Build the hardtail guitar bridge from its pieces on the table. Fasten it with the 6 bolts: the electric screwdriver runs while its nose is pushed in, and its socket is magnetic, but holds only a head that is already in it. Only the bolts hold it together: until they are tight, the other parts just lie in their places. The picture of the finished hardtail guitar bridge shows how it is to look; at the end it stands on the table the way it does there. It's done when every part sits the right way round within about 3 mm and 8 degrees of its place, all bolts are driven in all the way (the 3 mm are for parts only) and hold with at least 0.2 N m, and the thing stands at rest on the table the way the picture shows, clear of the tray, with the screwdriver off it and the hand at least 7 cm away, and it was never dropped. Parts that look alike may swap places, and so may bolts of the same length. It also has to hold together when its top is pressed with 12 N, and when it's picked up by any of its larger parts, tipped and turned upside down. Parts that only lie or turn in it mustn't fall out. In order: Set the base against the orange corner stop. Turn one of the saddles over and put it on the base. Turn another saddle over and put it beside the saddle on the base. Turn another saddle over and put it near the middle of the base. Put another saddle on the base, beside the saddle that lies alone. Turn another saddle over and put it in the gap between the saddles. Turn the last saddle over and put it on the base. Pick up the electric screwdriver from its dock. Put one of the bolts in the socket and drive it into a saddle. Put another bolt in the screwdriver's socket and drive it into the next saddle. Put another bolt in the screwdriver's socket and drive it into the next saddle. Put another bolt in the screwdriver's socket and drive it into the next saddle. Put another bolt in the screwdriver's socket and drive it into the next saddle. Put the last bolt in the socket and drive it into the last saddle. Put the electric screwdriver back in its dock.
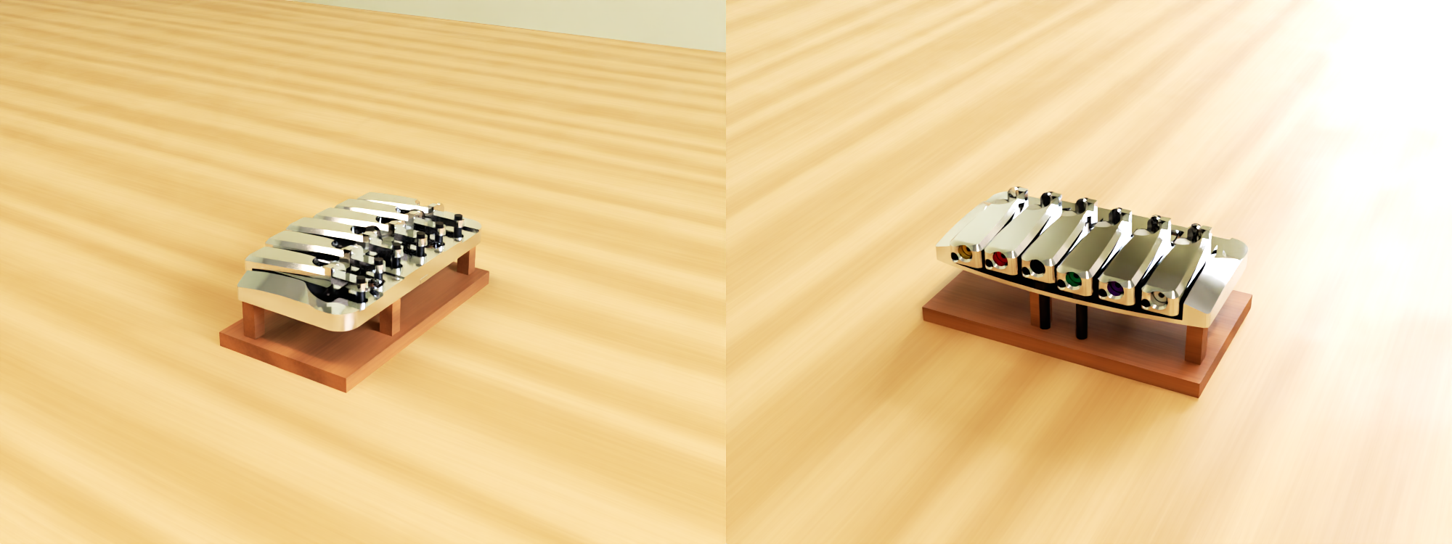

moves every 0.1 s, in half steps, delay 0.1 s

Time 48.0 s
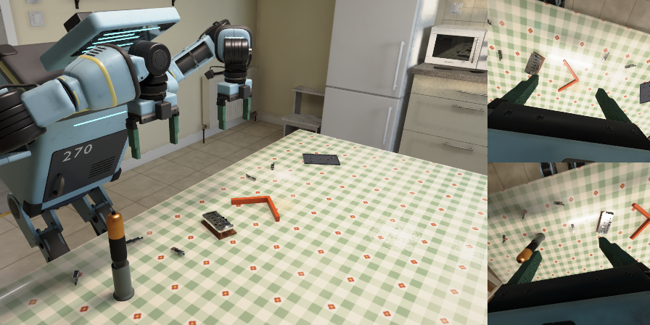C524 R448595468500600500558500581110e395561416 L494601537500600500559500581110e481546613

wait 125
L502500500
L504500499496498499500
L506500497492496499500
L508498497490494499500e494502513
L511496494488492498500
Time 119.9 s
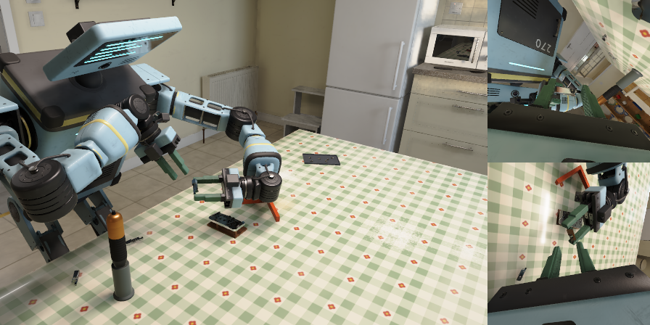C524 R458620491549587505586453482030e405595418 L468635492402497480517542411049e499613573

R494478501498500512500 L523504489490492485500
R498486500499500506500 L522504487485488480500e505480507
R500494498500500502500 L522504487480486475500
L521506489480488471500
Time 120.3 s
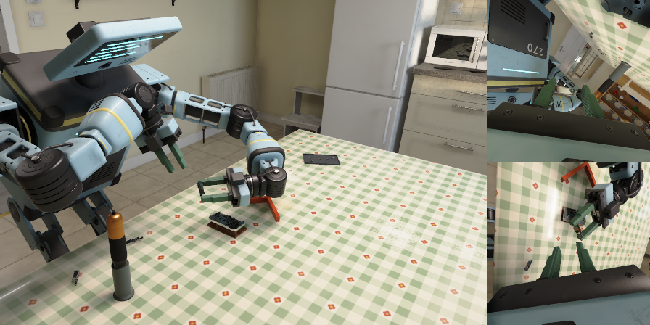C524 R458618490545589504588456483030e406592419 L473636490405510471530527409049e500610574

L519504489480488471500
L519502489480488471500
L519504489481490468500
L519506489481492468500
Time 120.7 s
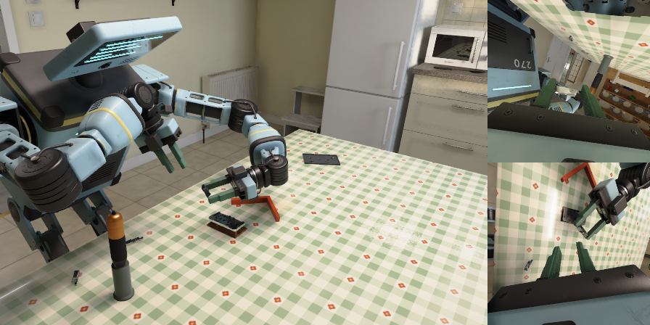C524 R458618490545589504588456483030e406592419 L477637488410524463540508409049e501606579

L521504489481492468500
L521504489481494468500
L521504491483494468500
L519506491485494466500
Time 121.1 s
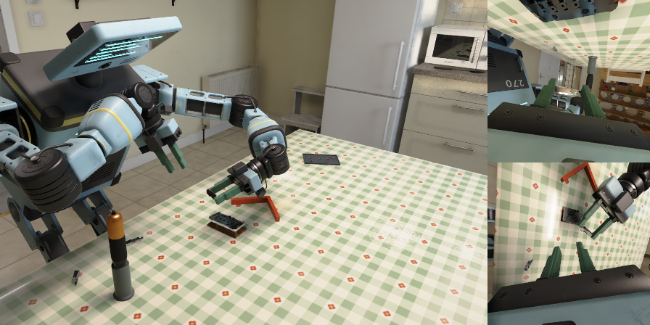C524 R458618490545589504588456483030e406592419 L482638485422541453544483412049e501603583

L521506491485496466500
L521506491485498466500
L521506493487498465500
L522504495487498463500
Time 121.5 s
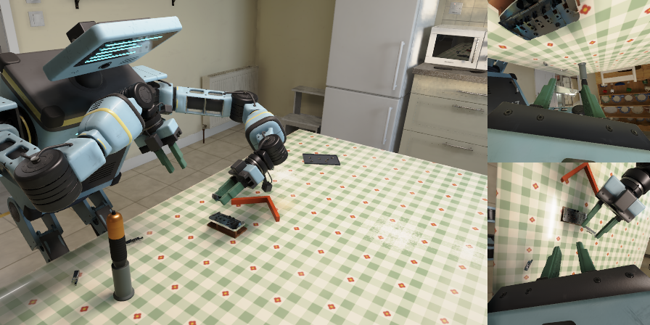C524 R458618490545589504588456483030e406592419 L487639483436555447538463415049e501600586

L522506495487500463500
L522506497489500465500e500476514
L521510503491500465500
L515510508493502463500
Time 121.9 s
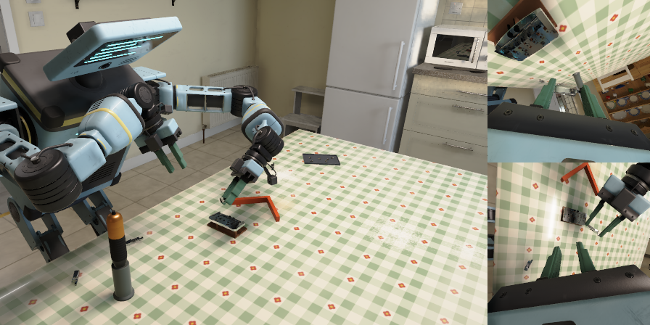C524 R458618490545589504588456483030e406592419 L491640483450565443527449418049e501595589

L508510511493502463500
L504510514493502463500
L498510514495504464500
L496510515497504464500
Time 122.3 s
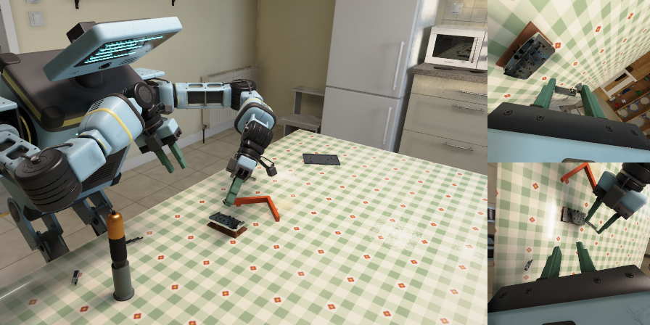C524 R458618490545589504588456483030e406592419 L492642486468574441509440421049e500591595

L496508515499504462500
L498506514499506462500
L498506512501506464500
L496508513503506463500
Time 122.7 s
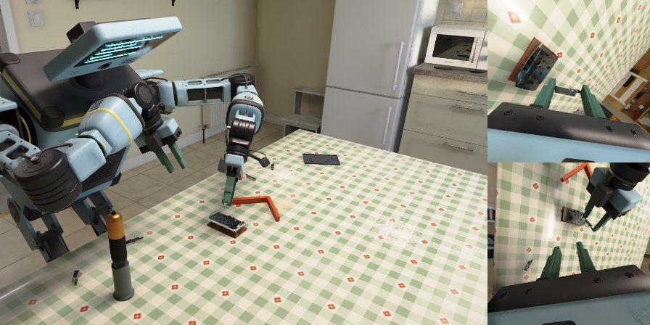C524 R458618490545589504588456483030e406592419 L491644489490580441487440421049e499587597

L496508513503506463500
L496506513503506463500
L498506514505506463500
L498506514507506463500
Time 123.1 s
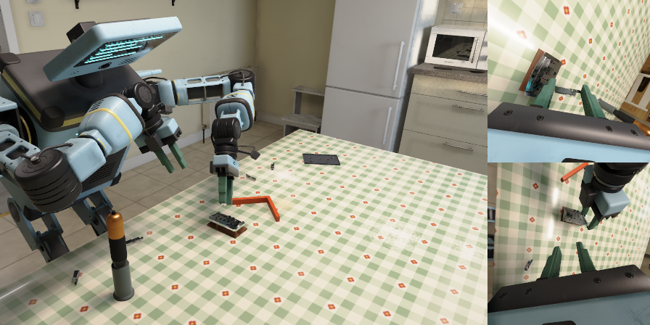C524 R458618490545589504588456483030e406592419 L490645492510582444467450420049e499585597

L496506513509506464500e502486484
Re498494498 L496506513509506464500
L498506514511506464500e503492477
Re498492498 L498504514511506464500
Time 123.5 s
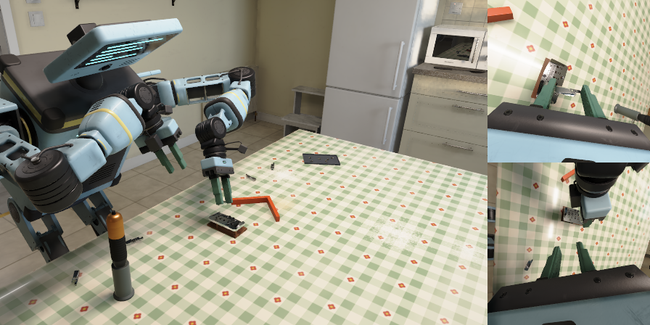C524 R458617490546589504588456483030e406591419 L489646494527581448454464419049e500582593

R498504500 L497512519515506466500
L496504515515506466500
L492514517518506467500
L492516517516504469500
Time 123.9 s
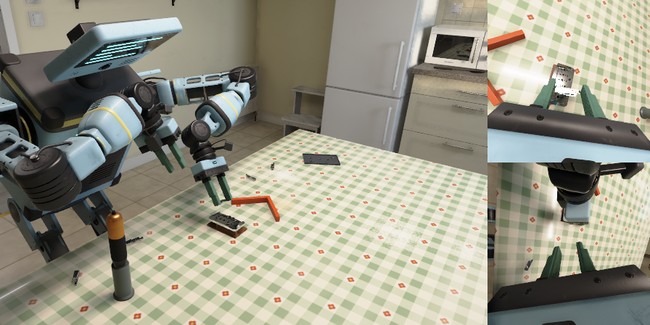C524 R457618490545589504588456483030e406591419 L488649499547577457443490419049e501581585

L490526518513504474500
L492532515510502482500
L495530511
L497522505
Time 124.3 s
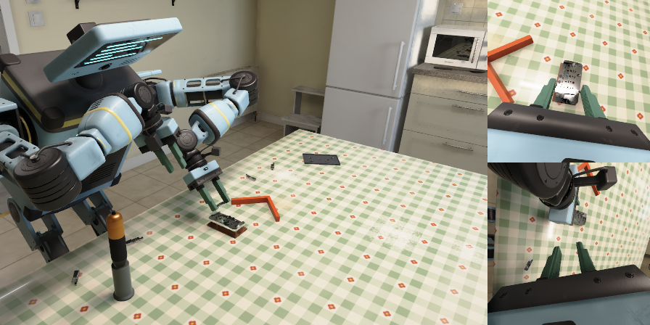C524 R457618490545589504588456483030e406591419 L486655501555574461441500419049e501585578

hold
L500504500
hold
hold
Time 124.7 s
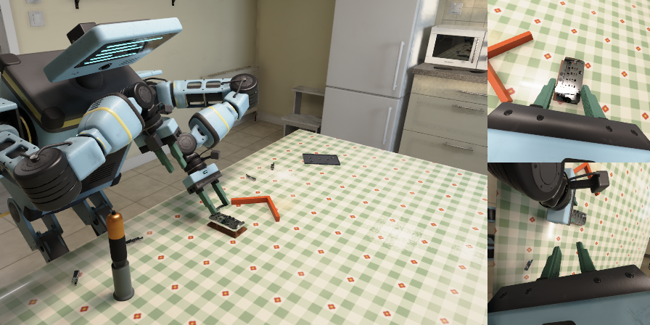C524 R457618490545589504588456483030e406591419 L486656501555574461441500419049e502586578

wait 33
L500504500
L500506498500502500500
L500508498
L500506498
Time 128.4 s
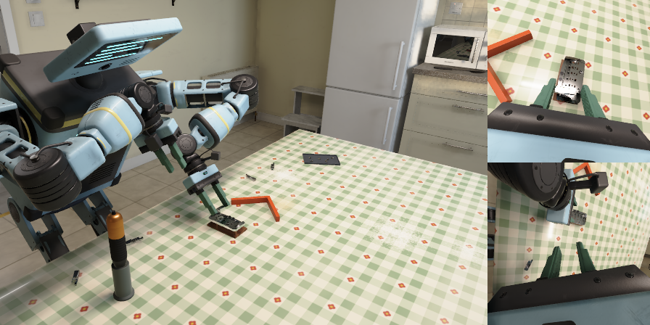C524 R457618490545589504588456483030e406591419 L486657501554574460441500419049e502587578

L500506500
L500504500
L500504500
L500506500
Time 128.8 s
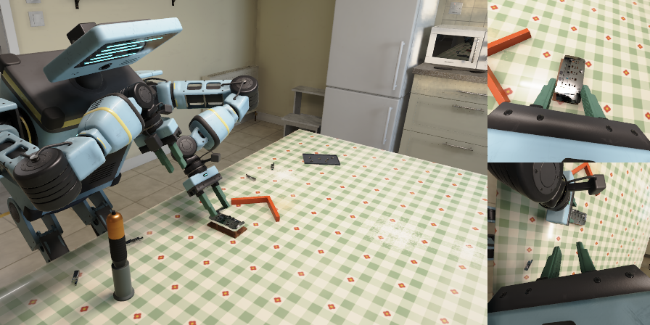C524 R457618490545589504588456483030e406591419 L486658501554574460441500420049e502587578

L500506500
L500506500
L500506500e499498494
L500506500
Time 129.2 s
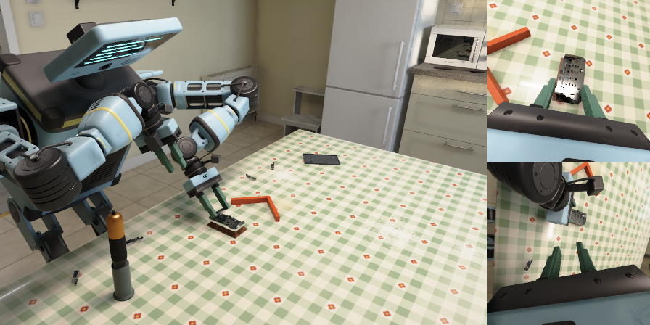C524 R457618490545589504588456483030e406591419 L486659501554574460441500420049e502588577

hold
L500504500
L500506500
L500506500
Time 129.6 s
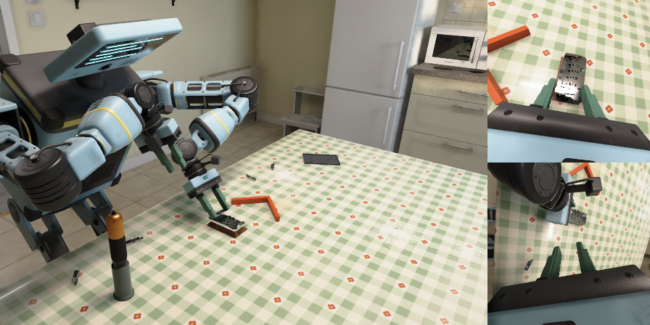C524 R457618490545589504588456483030e406591419 L486660501554574460441500420049e502588577

L500500500
hold
hold
hold
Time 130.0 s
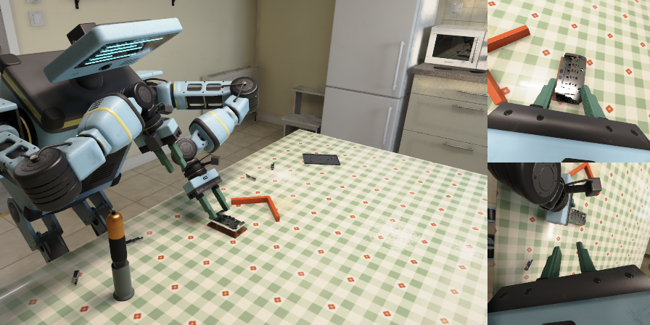C524 R457618490545589504588456483030e406591419 L486660501554574460441500420049e502588577

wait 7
L498502500
hold
L496504499
hold
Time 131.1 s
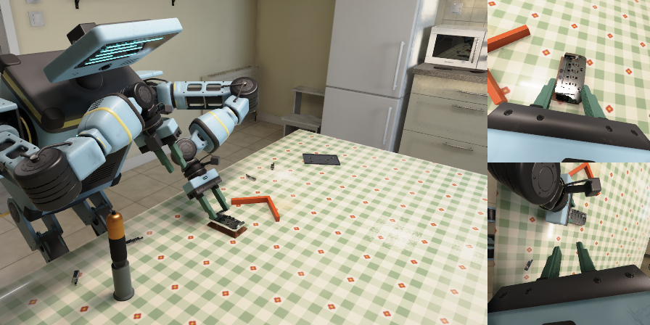C524 R457618490545589504588456483030e406591419 L486660501555574460441500419049e502588577

L496502499
L496502499
hold
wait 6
Le496626555
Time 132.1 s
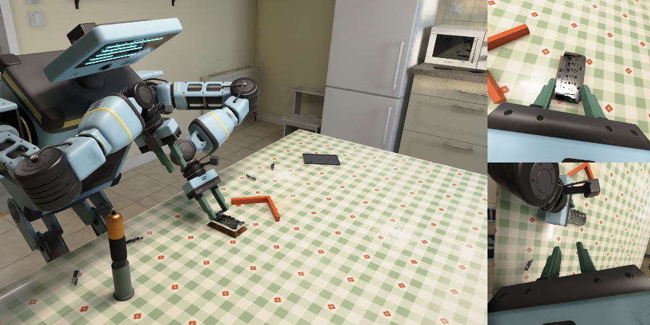C524 R457618490545589504588456483030e406591419 L486660501555574460441500419049e502589576

hold
L507502507500498498514
L505502503500500498507
hold
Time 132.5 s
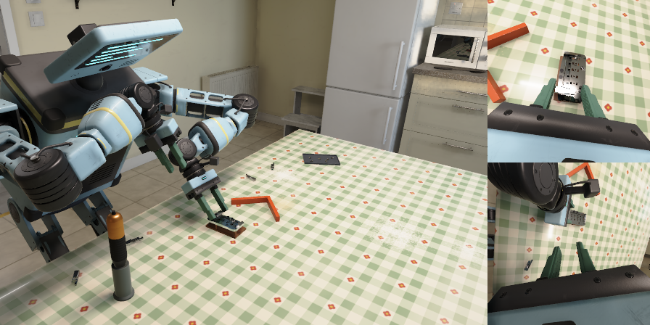C524 R458618491545589504588456483030e406591419 L485660501555574460441500419056e501605583

hold
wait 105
L500500500
L500498500502498500500
L500498500500492500500
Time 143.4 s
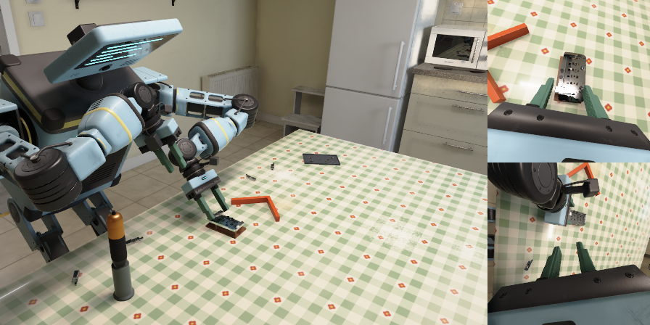C524 R457618490545589504588456483030e406591419 L485660501555574460441500419056e501605583

L500498500500488500500
L500500500500490500500
hold
L500500500
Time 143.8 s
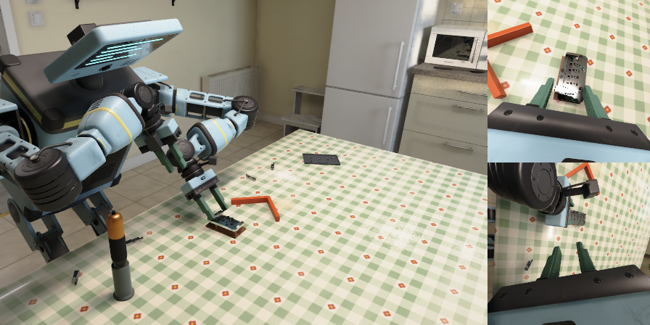C524 R457618490545589504588456483030e406591419 L485660501557574464446500416056e501605580

L500500500500500500486
hold
hold
hold
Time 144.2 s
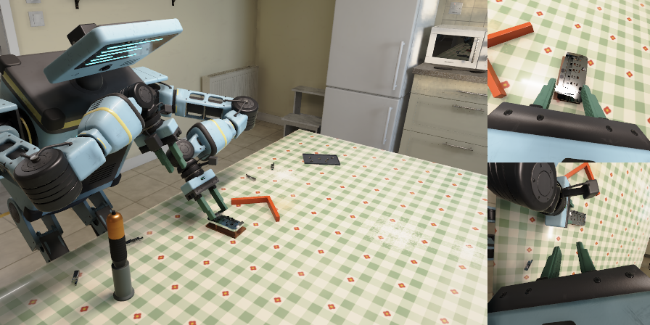C524 R457618490545589504588456483030e406591419 L485660501557574464446500416049e501605580

hold
hold
L500500500500500500504
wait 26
L498502500
L498502498
hold
L497502496
hold
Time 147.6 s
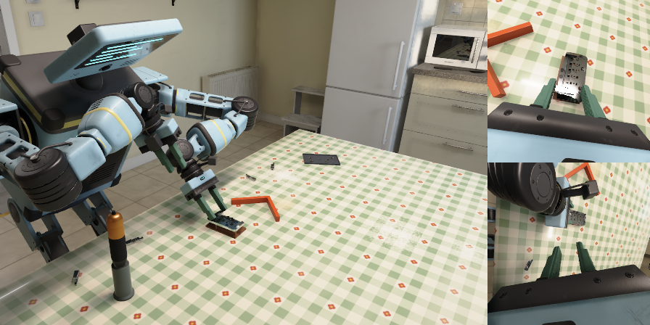C524 R457618490545589504588456483030e406591419 L485660500557574464446500416049e501606580

hold
L498502498
hold
L498502498
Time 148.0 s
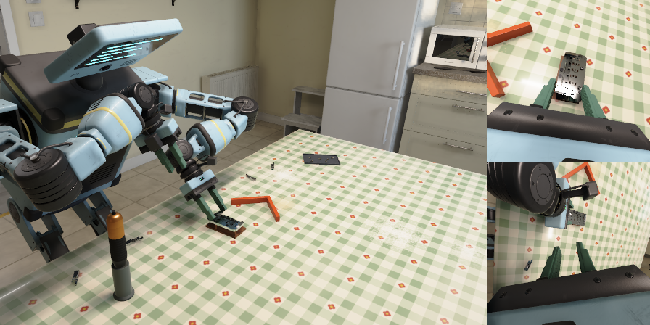C524 R457618490545589504588456483030e406591419 L484660500557574464446500416049e501606579

L498502498
hold
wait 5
Le472610532
hold
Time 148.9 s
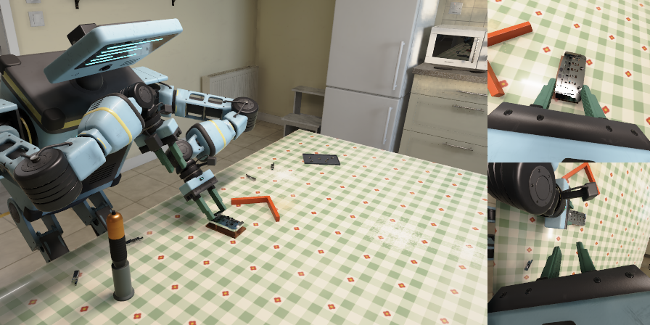C524 R457618490545589504588456483030e406591419 L484660499557574463446500416049e500612580

L505502505500498500514
L503502504500500500507
hold
L500500500
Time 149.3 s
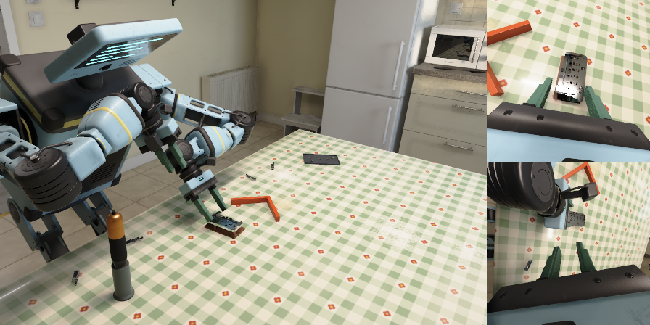C524 R457618490545589504588456483030e406591419 L484660500557574464446500416056e498620583

hold
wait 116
L500500500500500500486
hold
hold
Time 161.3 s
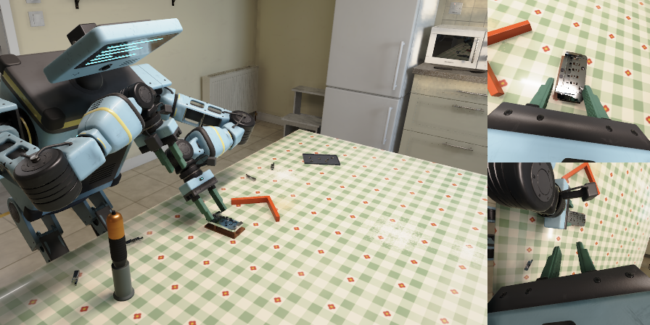C524 R457618490545589504588456483030e406591419 L484660500557574464446500416049e498620583

hold
hold
hold
L500500500500500500504
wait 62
L498500498500492500500
L497500494500486500500
L497500494500490500500
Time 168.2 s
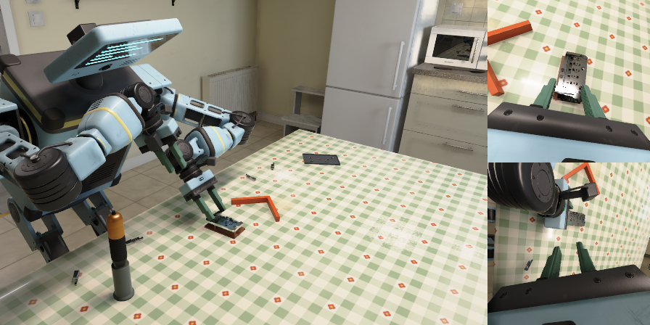C524 R457618490545589504588456483030e406591419 L484660500558574467451500413049e497621580

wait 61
L500502500
hold
L500504500
hold
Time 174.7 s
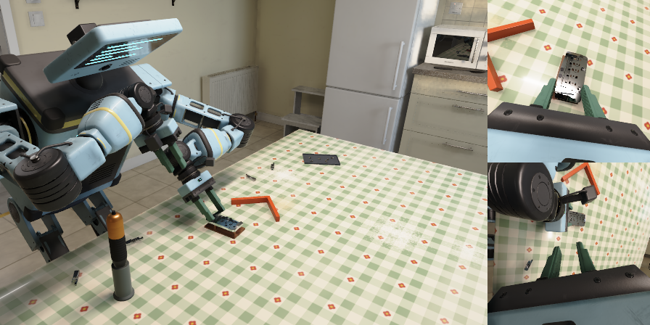C524 R457618490545589504588456483030e406591419 L484660499559574467452500412049e497621579

L500502500
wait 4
Le483542508
hold
hold
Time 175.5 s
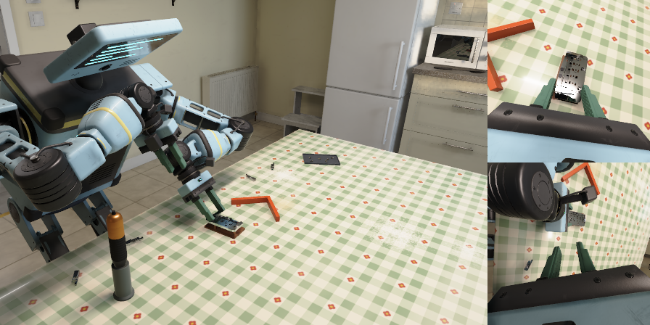C524 R457618490545589504588456483030e406591419 L484660499559574468452500412049e495626580

hold
hold
L500500500e503490495
L500500500500500500515
L500500500500500500507
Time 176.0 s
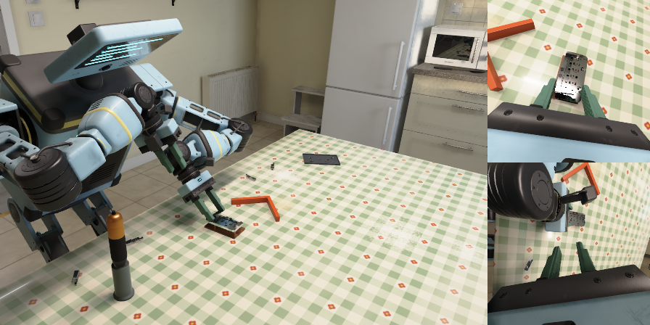C524 R457618490545589504588456483030e406591419 L484660499559574468452500412058e496625580

hold
hold
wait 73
L500494500e503488495
L500486500
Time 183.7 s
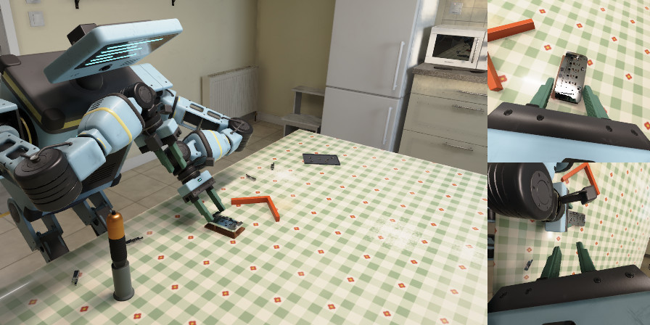C524 R457618490545589504588456483030e406591419 L483660499559574468452500412056e496624580

L506470499e511464494
L514456498e518444496
L535454501e518434512
L559462506
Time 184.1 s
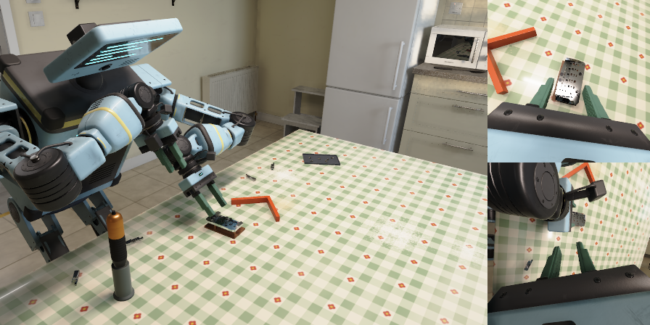C524 R457618490545589504588456483030e406591419 L487652499559574468452500412056e499614580

L580470507
L589480504e501470550
L581488501
L567490501
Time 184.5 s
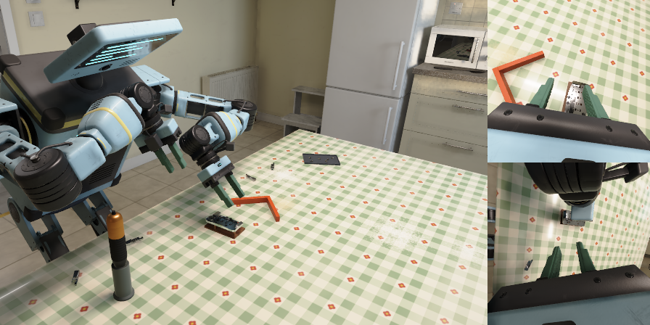C524 R457618490545589504588456483030e406591419 L505647500559574468452500412056e500607590

L546492500
L530492500
L514494500
hold
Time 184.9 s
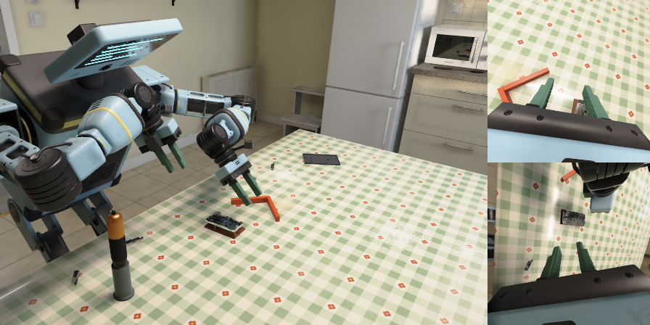C524 R457618490545589504588456483030e406591419 L512645500559574468452500412056e500606593

L500500500
hold
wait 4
B500497500
B500492500
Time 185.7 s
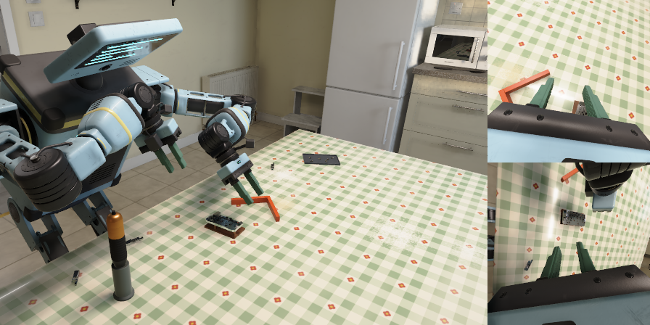C524 R457618490545589504588456483030e406591419 L512645500559574468452500412056e499606593

B500486500
B500480500
B499475500
B499471500
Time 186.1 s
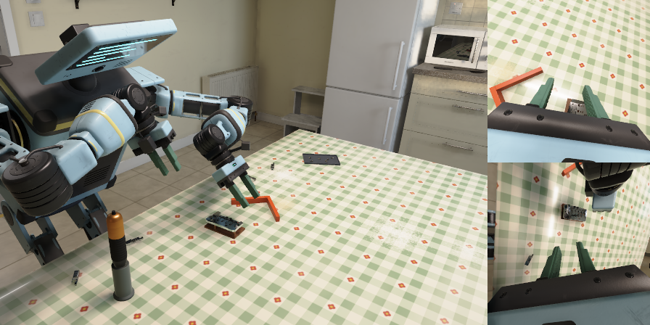C524 R452618483545589504588456483030e401591412 L506646493559574468452500412056e495606586

B499468500
B500466500
B500465501
B500465501
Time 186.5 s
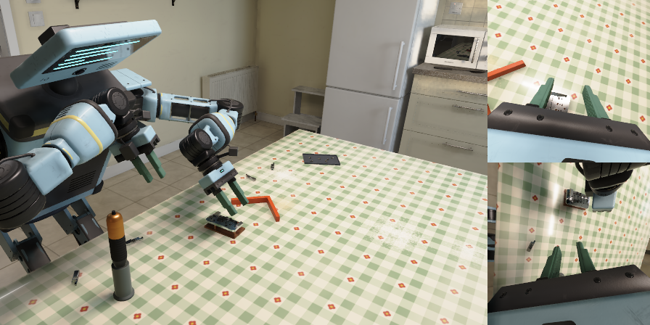C524 R444618472545589504588456483030e393591401 L498645482559574468452500412056e486606575

B499466500
B499468500
B499471500
B500475500
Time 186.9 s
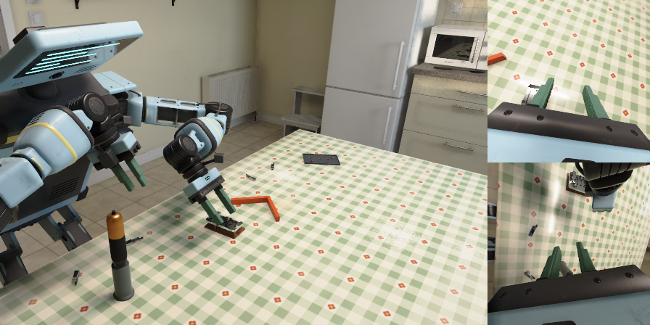C524 R434618460545589504588456483030e384591389 L489645470559574468452500412056e477606563

B500480500
B500486500
B500492500
hold
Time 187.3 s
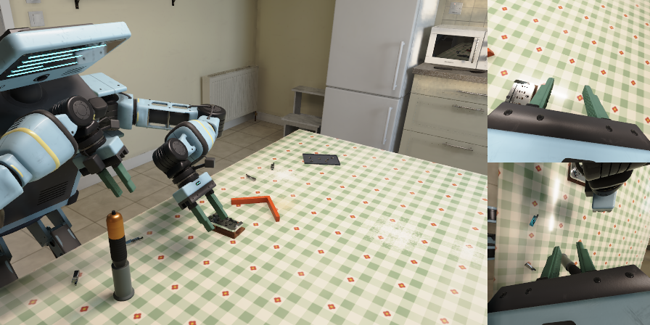C524 R431618455545589504588456483030e380591384 L486645465559574468452500412056e473606558

hold
hold
hold
hold
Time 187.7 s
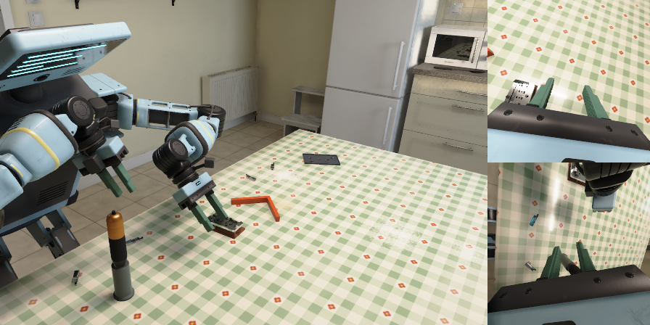C524 R432618456545589504588456483030e381591384 L486645466559574468452500412056e474606558

hold
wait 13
R498506502498498500500
R497514506498494500500
R497518510496486501500
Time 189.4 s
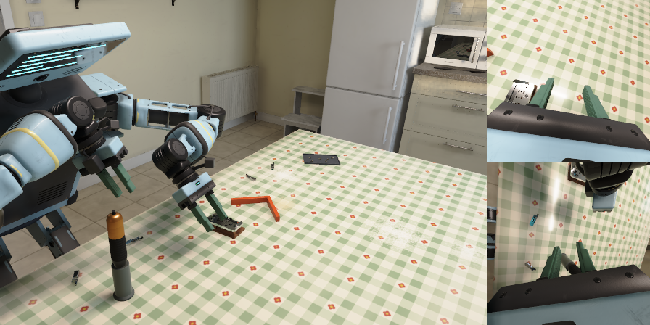C524 R431619456545589504589456485030e381592384 L486645466559574468452500412056e474606558

R495520509492478499500
R495518509488470500500
R495516509488468500500
R497516508488466498500
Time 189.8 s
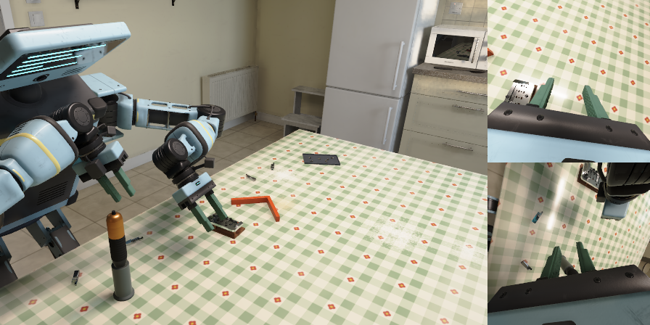C524 R430623458544589507589455506030e381593384 L486645466559574468452500412056e473606558

R497516506488466498500
R495516507488466498500
R495516509488466498500
R495516509488466498500
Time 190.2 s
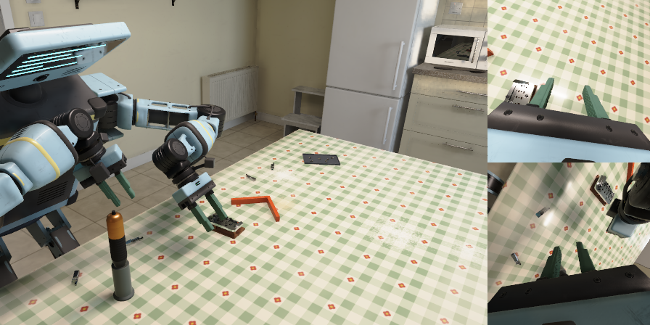C524 R429626460544589509584455530030e380594383 L486645466559574468452500412056e473606558

R495516507488466498500
R497516506488466498500
R497516508488466498500
R497514508488466498500
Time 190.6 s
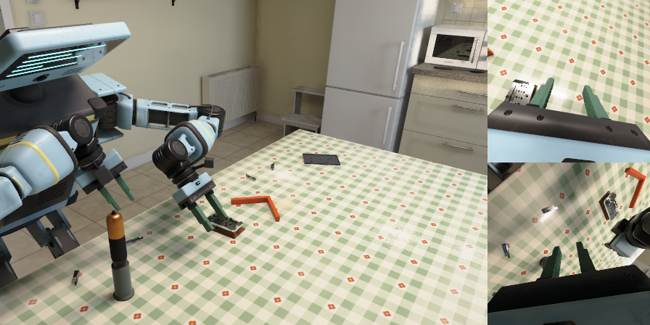C524 R428630462543589512570458557030e380595383 L486645466559574468452500412056e473606558

R495514509488466498500
R495516509489466495500
R495516509489466495500
R497514506487466496500
